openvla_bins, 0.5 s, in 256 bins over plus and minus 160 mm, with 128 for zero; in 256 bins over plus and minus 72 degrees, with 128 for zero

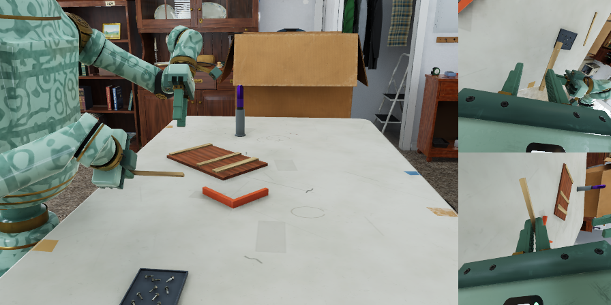R -221 42 888, 10 30 95, 7 -95 30, 6. L -121 -83 994, -4 96 -28, -7 -28 -96, 40. Base. Camera 458, -1 -95 -30

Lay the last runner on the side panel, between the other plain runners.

163 102 181 128 128 128 0 126 152 114 126 131 130 92 128 128 128
